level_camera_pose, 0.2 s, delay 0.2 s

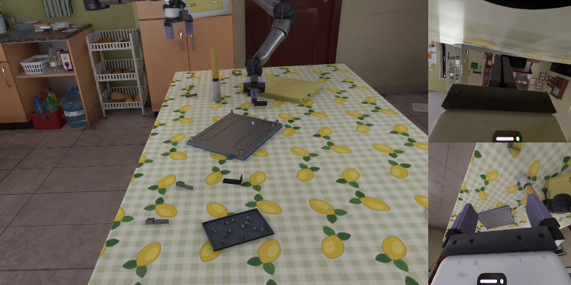R -158 263 1484, 0 100 0, 70 0 71, 94. L 142 537 1398, -8 55 -83, 100 1 -9, 2. Base. Camera 571, -3 47 88, 100 6 0
R461566621500600500570500571094 L535634600492555417600501491002 B500500500

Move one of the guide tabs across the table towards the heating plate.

L535637600492555417600501491000
